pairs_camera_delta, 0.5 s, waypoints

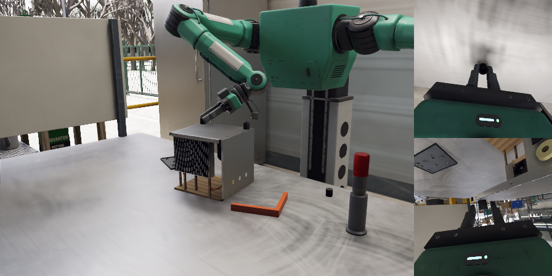R -5 -69 1259, -83 55 0, 16 25 -96, 36. L 550 202 868, 3 97 24, -67 -16 73, 19. Camera 438, -3 -97 -24

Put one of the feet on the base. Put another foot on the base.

R: position x=+0 y=-27 z=-6 rotation rx=+0.0 ry=+0.1 rz=-0.4 | L: position x=-2 y=-20 z=-4 rotation rx=+0.0 ry=-0.2 rz=-0.1 grip=-19
